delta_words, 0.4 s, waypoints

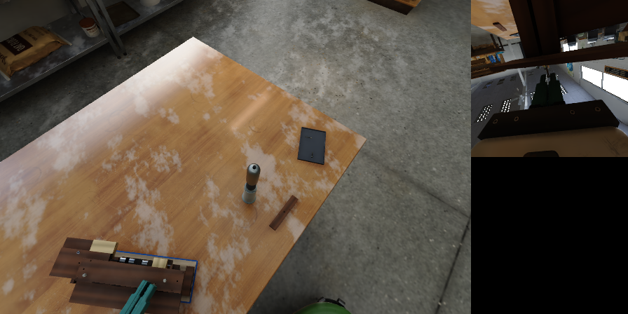R -182 523 -29, 43 11 90, -90 -1 43, 6. Base. Head -24 62. Camera 718, 0 88 47, 100 0 0

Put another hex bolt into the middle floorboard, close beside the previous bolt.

R down 2 near 1 tipaway 0 close 6 B500500500
